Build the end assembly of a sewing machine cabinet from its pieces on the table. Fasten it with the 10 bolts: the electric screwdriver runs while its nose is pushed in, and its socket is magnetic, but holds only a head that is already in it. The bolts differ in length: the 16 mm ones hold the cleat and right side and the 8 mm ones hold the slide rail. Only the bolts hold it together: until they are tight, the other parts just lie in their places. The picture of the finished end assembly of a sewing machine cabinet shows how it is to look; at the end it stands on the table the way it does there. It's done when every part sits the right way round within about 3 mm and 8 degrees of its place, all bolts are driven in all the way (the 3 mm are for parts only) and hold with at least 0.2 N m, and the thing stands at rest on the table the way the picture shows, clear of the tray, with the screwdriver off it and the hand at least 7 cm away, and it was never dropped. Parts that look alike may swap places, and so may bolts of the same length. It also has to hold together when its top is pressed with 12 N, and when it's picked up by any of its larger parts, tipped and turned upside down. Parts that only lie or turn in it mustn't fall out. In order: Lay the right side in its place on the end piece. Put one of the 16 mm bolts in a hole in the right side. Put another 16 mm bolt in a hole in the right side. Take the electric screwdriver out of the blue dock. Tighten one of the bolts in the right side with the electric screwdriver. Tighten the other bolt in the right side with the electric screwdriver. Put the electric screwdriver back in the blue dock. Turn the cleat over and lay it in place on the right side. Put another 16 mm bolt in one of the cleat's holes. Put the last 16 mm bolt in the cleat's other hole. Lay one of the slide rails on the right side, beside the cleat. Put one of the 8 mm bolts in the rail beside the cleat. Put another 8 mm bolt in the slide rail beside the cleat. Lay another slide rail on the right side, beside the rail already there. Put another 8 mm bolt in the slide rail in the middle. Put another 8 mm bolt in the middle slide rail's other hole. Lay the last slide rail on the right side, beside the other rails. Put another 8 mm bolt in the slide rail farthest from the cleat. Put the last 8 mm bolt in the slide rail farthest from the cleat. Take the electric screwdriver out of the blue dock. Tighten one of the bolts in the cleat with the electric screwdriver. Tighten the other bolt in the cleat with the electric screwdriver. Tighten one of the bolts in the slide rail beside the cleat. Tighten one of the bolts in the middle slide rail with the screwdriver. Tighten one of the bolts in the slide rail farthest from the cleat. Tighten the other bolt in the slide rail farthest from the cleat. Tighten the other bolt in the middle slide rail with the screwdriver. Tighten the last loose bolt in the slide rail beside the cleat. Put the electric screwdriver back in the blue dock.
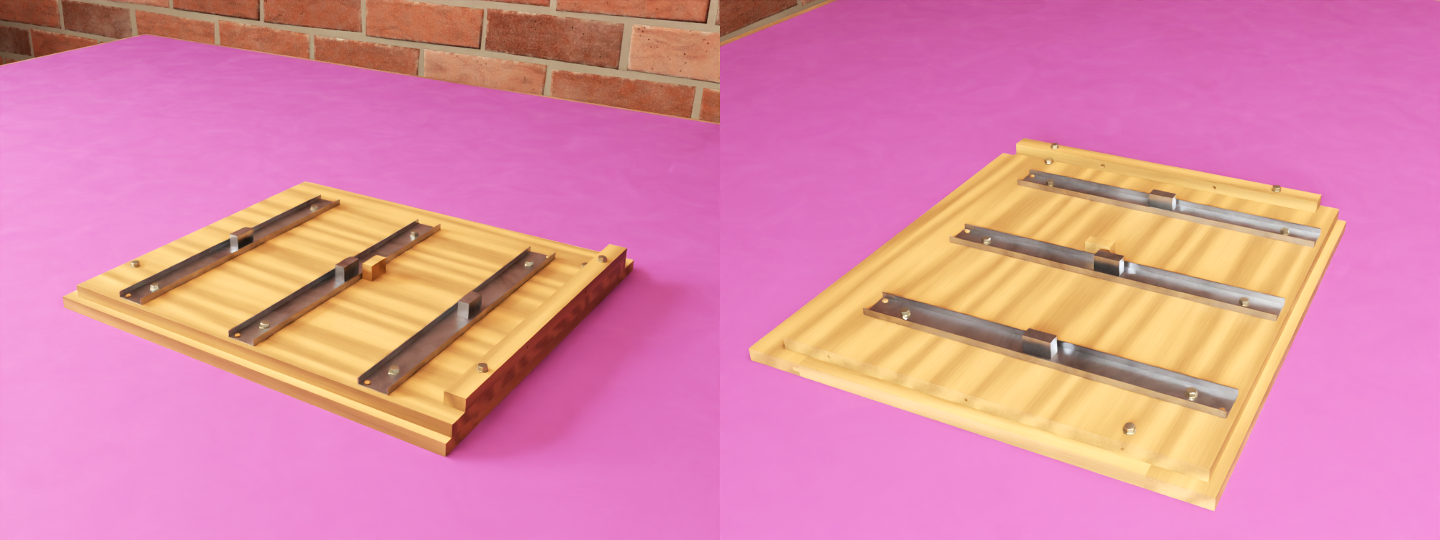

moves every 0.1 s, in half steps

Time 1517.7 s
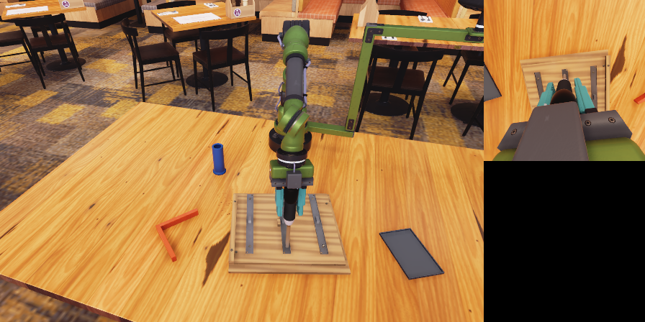C538 R521645383500596473400499495039e530564471

hold
R500508500
hold
R503508499
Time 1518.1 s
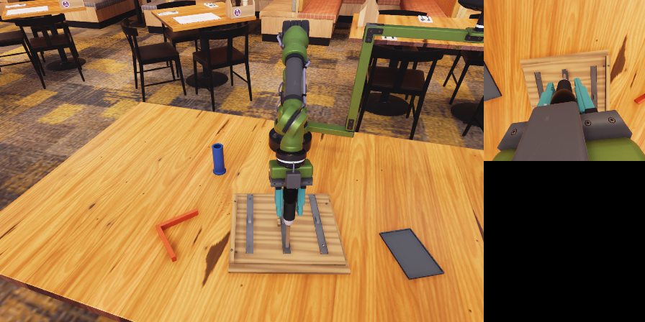C538 R521645383501596474400500495039e530564471

R504508500
hold
hold
hold
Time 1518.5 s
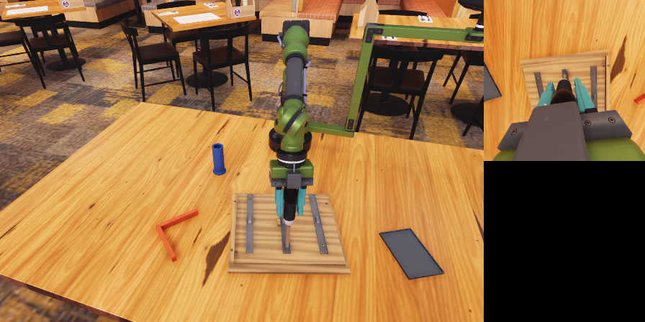C538 R521645383501596474400499495039e530564471

hold
R502510501
hold
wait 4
R504510500
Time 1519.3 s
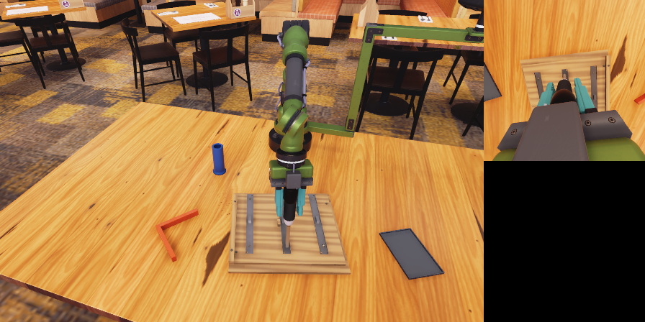C538 R521645383501596473400500495039e530564471

hold
hold
R502510501
hold
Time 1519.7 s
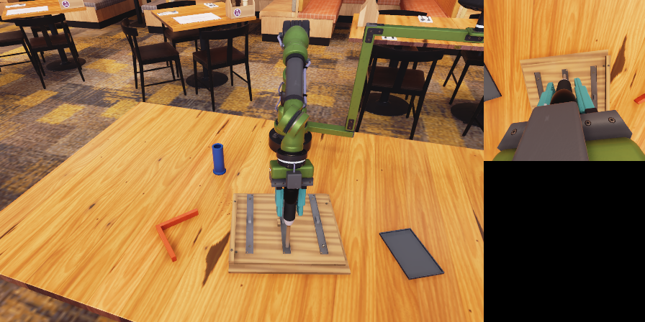C538 R521645383501596473400499495039e530564471

R502512501
hold
hold
hold
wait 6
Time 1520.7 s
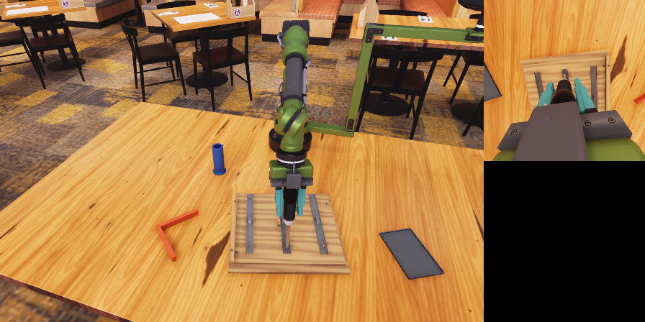C538 R521645383501596473400500495039e530564471

hold
hold
hold
hold
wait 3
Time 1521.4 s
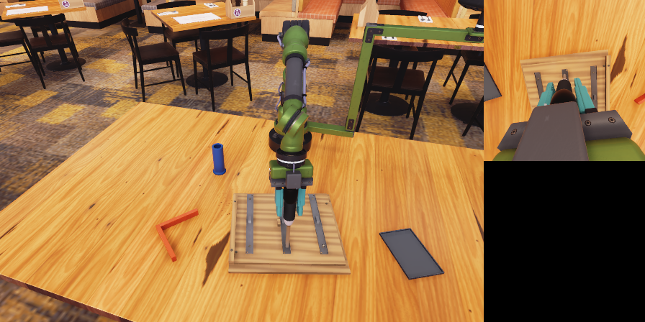C538 R521645383501596473400500495039e530564471

hold
hold
hold
hold
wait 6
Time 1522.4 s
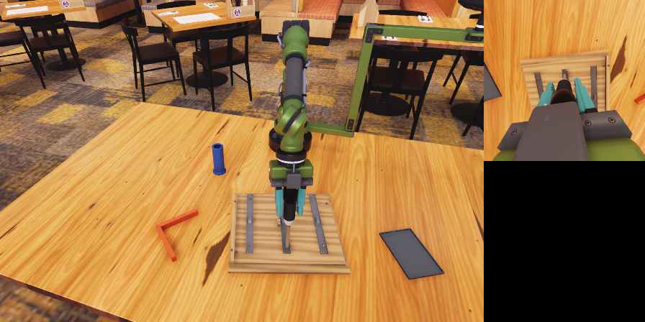C538 R521645383501596473400500495039e530564471

hold
hold
hold
hold
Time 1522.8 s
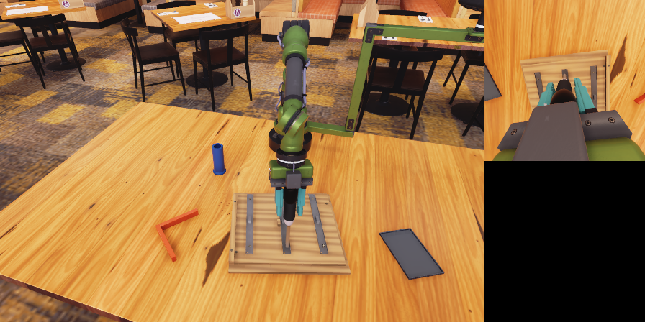C538 R521645383501596473400500495039e530564471

hold
hold
hold
hold
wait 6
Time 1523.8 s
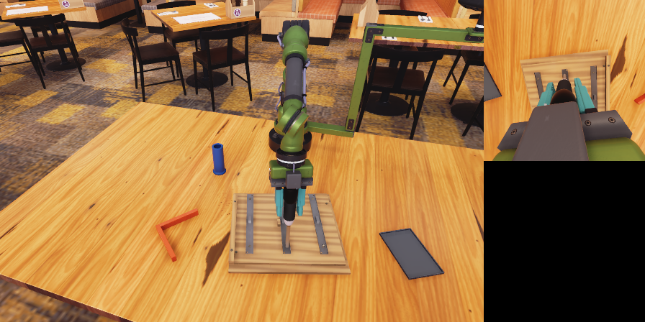C538 R521645383501596473400500495039e530564471

hold
hold
hold
hold
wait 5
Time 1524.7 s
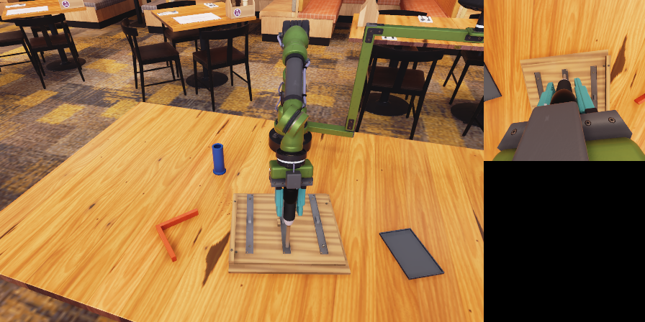C538 R521645383501596473400500495039e530564471

hold
hold
hold
hold
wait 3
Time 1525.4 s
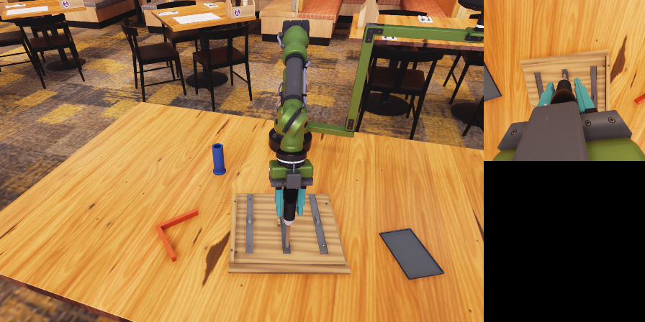C538 R521645383501596473400500495039e530564471

hold
hold
hold
hold
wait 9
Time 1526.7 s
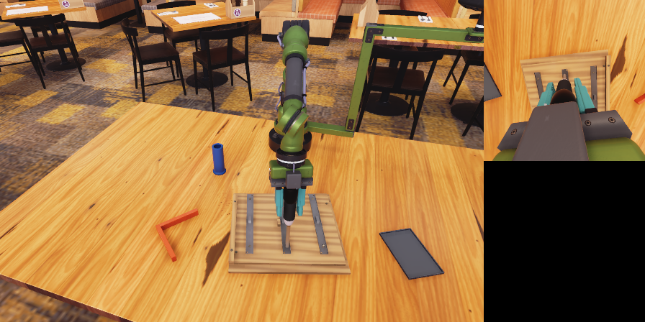C538 R521645383501596473400500495039e530564471

hold
hold
hold
hold
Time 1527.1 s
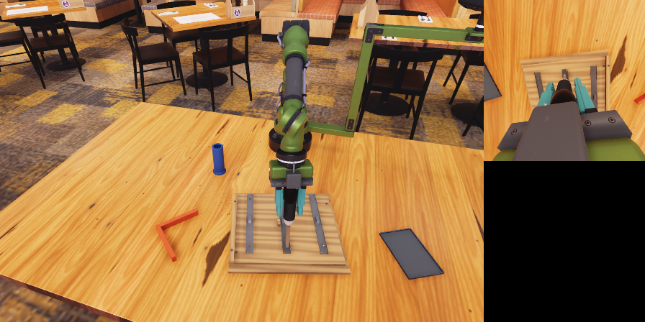C538 R521645383501596473400500495039e530564471

hold
hold
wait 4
R504506500
R504500500
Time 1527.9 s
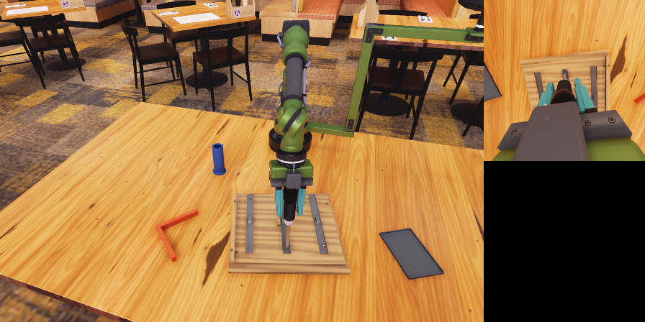C538 R521645383501596473400499495039e530564471

R503496499501494498500
R502496501501490498500
R502494501
R504490500
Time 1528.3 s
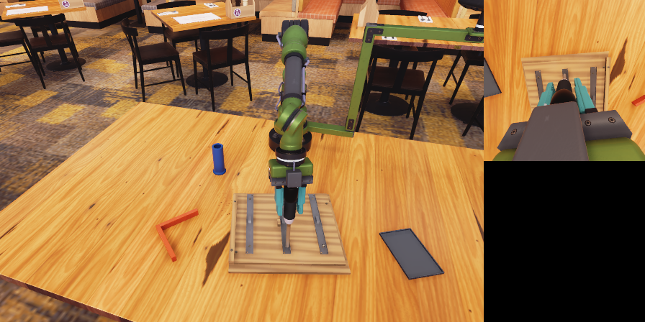C538 R521644383502596474400500491039e530564471

R503490499
hold
hold
hold
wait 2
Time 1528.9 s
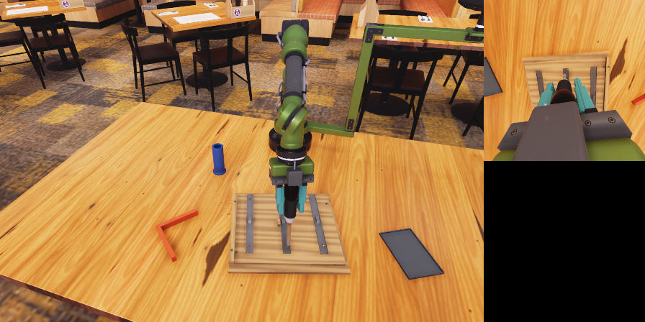C538 R522643383502597474400500491039e530564471

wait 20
R500496500
R499490497
R501486494
R501484494
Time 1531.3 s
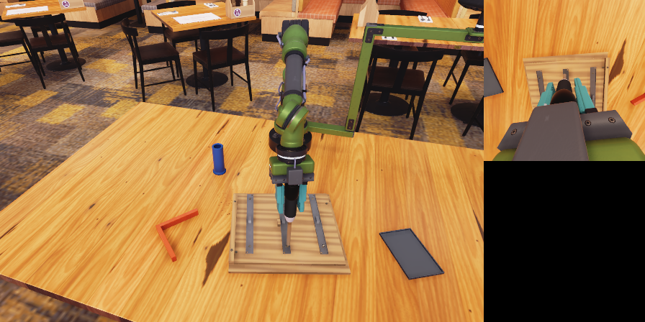C538 R522642382502597474400500491039e530564471

R500488496
R499492497
hold
R500498500
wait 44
R499500502
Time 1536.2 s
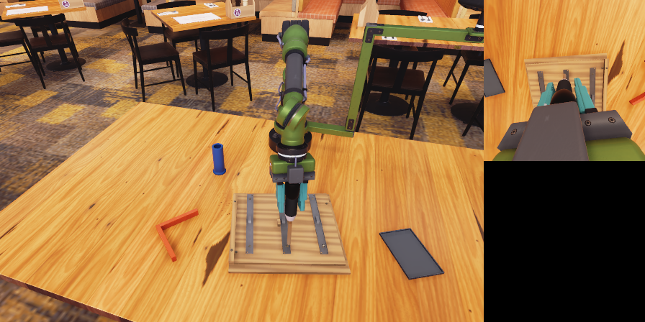C538 R522640381502597474400500491039e530564471

R499508506
R497514510
R496512507
R498508503
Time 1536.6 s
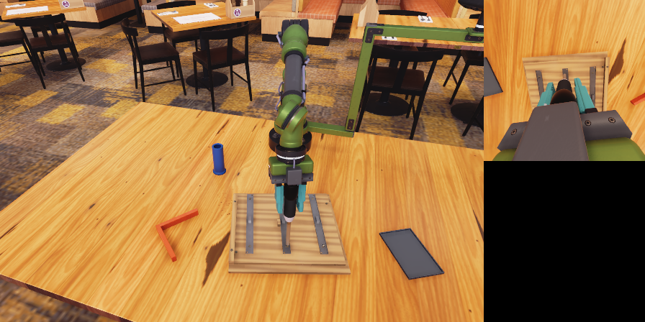C538 R521643383502597474400500491039e530564471

R500506500
R500506500
R502502501
hold
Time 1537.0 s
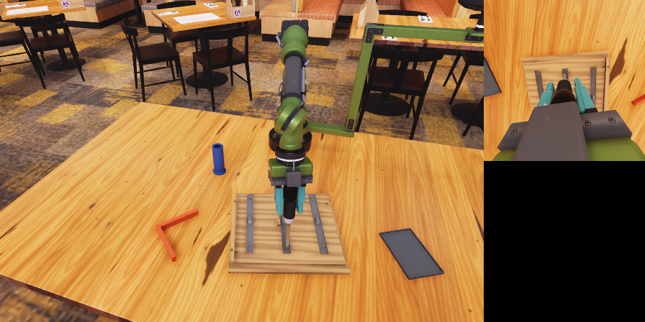C538 R521644383502597474400500491039e530564471

R502498501
R501498503
hold
R499498502
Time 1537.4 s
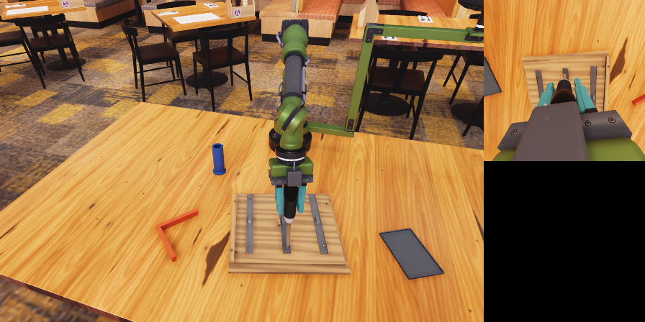C538 R521644383502597474400500491039e530564471

R496498502
hold
hold
R499500502
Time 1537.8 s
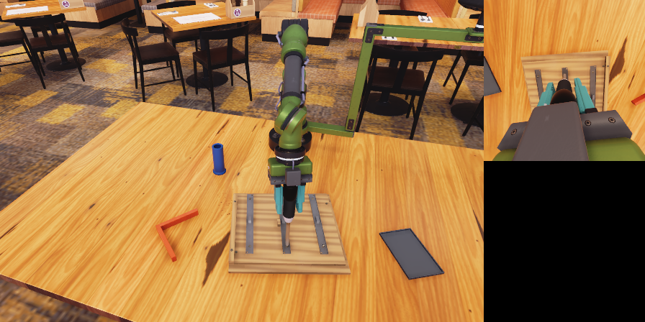C538 R521644384502597474400500491039e529564471

hold
R496498502
hold
R496500500
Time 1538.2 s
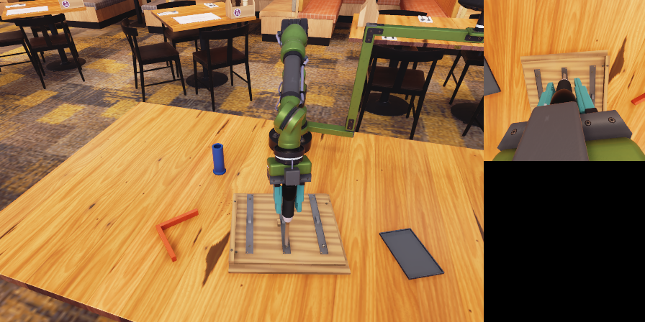C538 R520644384502597474400500491039e529564472

hold
R497498501
R497496501
R500492500
